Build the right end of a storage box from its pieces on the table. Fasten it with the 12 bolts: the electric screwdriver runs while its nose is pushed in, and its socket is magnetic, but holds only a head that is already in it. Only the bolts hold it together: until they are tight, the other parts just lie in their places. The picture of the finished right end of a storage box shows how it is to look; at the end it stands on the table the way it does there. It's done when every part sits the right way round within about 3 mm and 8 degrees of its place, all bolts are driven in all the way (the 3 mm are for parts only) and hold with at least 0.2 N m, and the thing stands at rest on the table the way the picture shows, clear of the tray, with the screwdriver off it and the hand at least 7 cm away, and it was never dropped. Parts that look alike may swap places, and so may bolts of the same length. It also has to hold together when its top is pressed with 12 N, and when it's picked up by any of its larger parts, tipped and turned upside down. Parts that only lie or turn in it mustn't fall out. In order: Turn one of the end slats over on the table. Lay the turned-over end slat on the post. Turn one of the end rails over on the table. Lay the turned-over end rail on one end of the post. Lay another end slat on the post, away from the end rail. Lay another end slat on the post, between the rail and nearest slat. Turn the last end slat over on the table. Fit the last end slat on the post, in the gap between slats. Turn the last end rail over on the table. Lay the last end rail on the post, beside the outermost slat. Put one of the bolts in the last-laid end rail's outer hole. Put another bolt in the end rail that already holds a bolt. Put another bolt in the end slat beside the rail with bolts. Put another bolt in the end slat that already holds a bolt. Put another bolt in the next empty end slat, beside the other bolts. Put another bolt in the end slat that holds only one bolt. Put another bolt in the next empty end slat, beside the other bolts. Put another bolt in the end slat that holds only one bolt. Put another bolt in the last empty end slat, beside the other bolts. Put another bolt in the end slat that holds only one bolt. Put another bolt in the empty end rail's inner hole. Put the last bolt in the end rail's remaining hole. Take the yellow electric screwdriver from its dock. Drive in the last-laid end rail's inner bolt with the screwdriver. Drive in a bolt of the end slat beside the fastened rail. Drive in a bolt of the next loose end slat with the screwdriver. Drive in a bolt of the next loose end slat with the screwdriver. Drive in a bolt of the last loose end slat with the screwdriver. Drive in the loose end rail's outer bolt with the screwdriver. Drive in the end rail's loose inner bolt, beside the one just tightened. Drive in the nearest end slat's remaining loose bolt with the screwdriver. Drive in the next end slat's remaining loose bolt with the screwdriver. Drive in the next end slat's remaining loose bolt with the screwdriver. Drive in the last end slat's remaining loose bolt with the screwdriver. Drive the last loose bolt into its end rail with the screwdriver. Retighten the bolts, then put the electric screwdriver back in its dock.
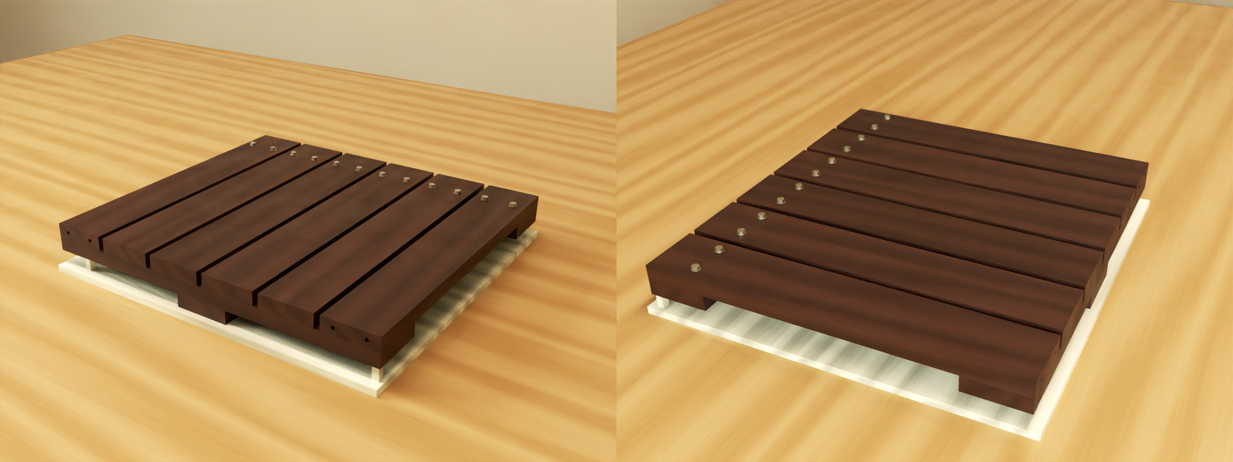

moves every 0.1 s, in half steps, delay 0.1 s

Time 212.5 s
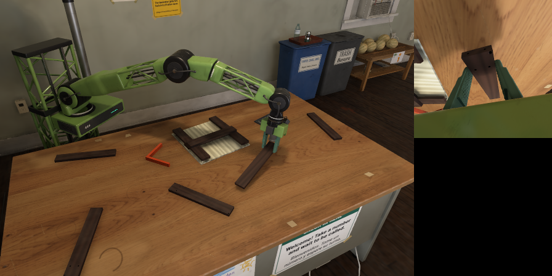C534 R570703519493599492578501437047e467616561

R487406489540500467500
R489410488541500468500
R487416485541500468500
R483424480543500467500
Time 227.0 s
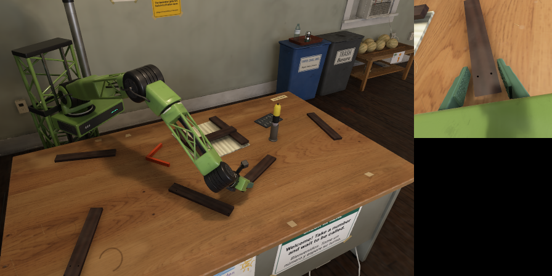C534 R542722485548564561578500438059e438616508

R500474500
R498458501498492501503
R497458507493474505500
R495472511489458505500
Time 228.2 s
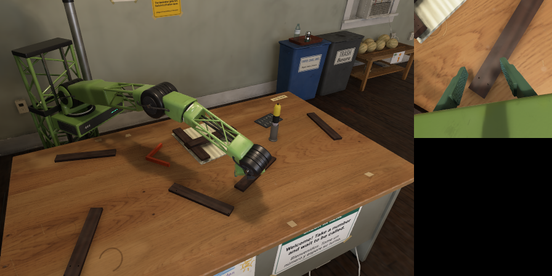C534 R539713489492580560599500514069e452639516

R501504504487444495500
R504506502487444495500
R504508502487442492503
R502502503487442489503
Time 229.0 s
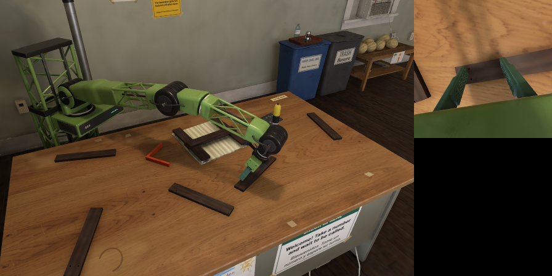C534 R541716490466591522555500584069e462641531

R511502505494444485500
R511502505494444485500
R513500505496446483504
R516504506498446484500
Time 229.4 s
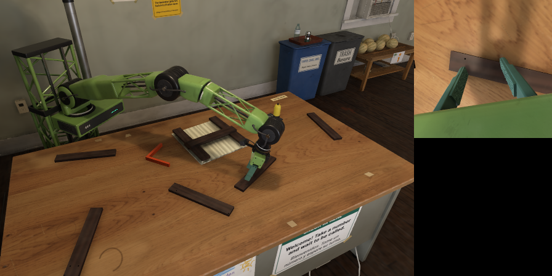C534 R543716491471596504515500599069e462627538

R516502506501444484500
R515500507503444483500
R513500508503446483500
R514498510506446484500
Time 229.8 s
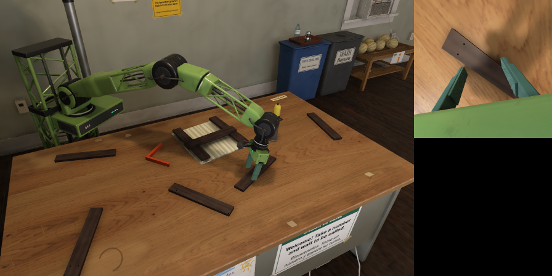C534 R547717492483598495472500596073e460615542

R515502511508444487500
R513502511508446487500
R511510512509452489500
R509516509509462491500
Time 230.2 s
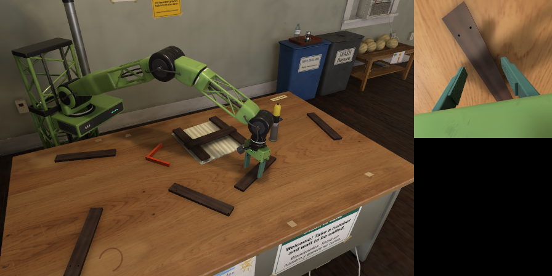C534 R550717494496600495436501576073e457608543

R505528504504478495500
R503528500502492499500
R503516500502498499500
R500506500
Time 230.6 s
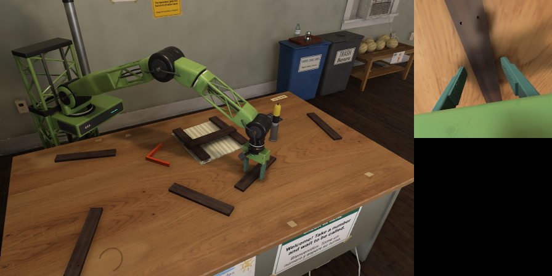C534 R551722496500600499422501563073e457610542

hold
hold
hold
hold
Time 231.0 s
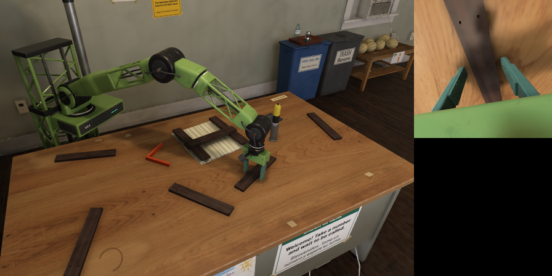C534 R551723496501600499422501563073e457610542

hold
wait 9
R500502500500500500485
R498506501
R498506501
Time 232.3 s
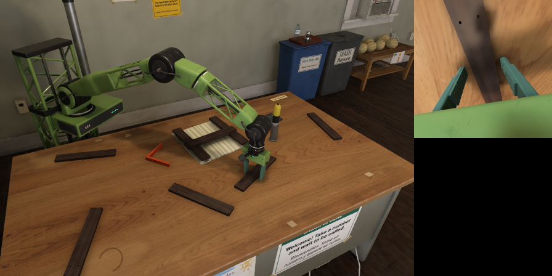C534 R551723496501600499422501563064e457610542

hold
R500500500500500500460
R500500500500500500460
R500500500500500500460
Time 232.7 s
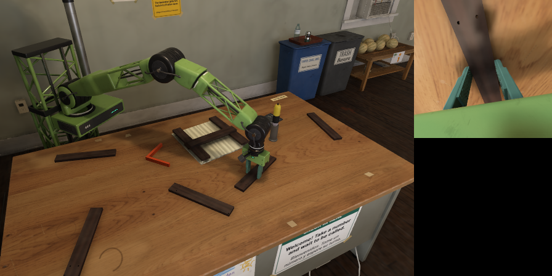C534 R551724496501600499422501563047e457610542

R500500500500500500490
R500498500500500500490
R500480500500500500490
R500458500
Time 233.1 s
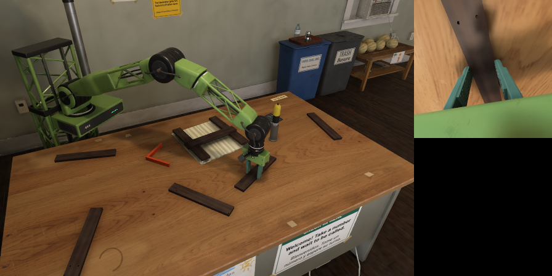C534 R551723496500600499422501563047e457610542

R500432500
R497418502
R481416518500504500500
R464430535500508500500
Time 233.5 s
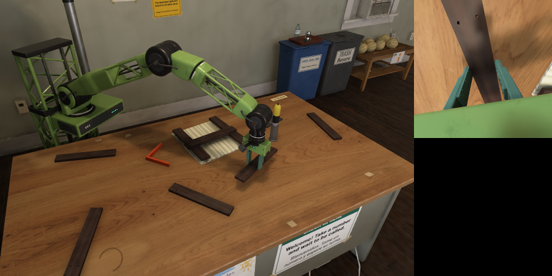C534 R550708496501600499422501563047e455603544

R449456556500512500500
R441484569501514502500
R437498574501516502500
R436500572501516502500
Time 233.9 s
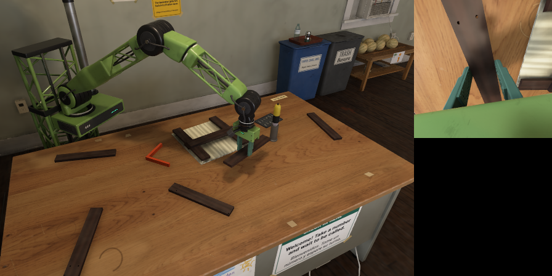C534 R539701509501600499429501570047e447584551

R433498572501516502500
R434500573501514502500
R436500572501514502500
R436504569501516502500
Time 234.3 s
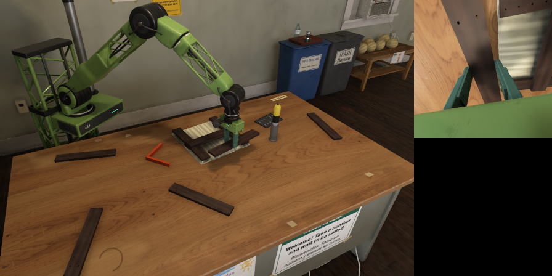C534 R524701525500600499437501578047e440569560

R444520556500514500500
R456534546500508500500
R477542526501504502500
R493534510
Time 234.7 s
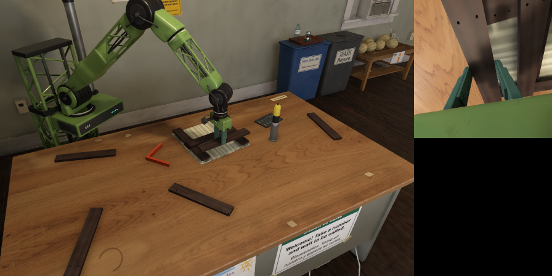C534 R513706537500600499444501583047e436562566

R500520500
hold
hold
hold
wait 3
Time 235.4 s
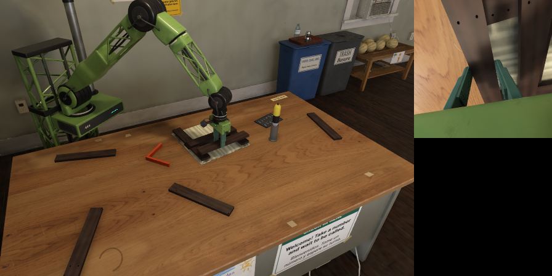C534 R513710537500600499445501583047e437564566

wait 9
R500500500
R500510500
R500524497500502500500
R500528497
R500520500
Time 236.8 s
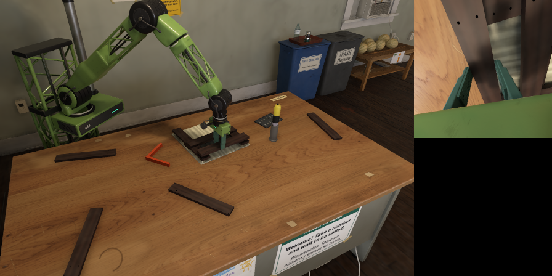C534 R513714537500600499446501584047e439566566

R498510501
R500504500
hold
hold
hold
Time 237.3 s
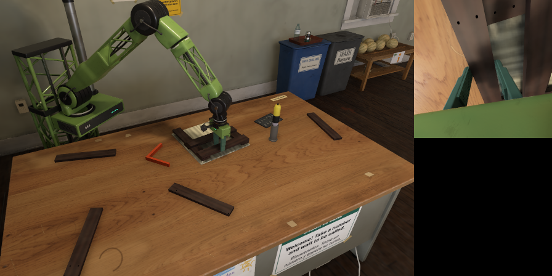C534 R513716537500600499446501584047e440567565

hold
hold
hold
hold
hold
hold
hold
hold
hold
hold
hold
R500500503
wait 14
R500500500
R500502500
hold
R500504500500500500515
